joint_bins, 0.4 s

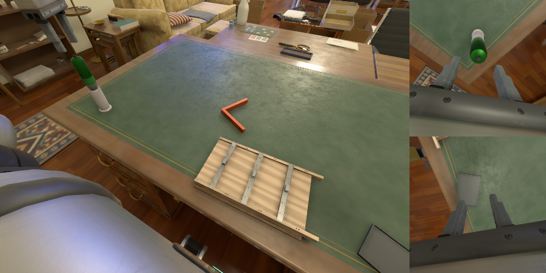R joints 92 58 -69 111 -80 111 -35, 392 -255 258, 0 0 -100, 100 0 0, 40. L joints 109 74 -88 45 -101 108 -91, 372 661 255, 0 0 -100, -87 -50 0, 58. Torso joints 354. Base. Head 30 50. Camera 107 38 463, 56 32 -77, 49 -87 0

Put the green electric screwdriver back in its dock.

done
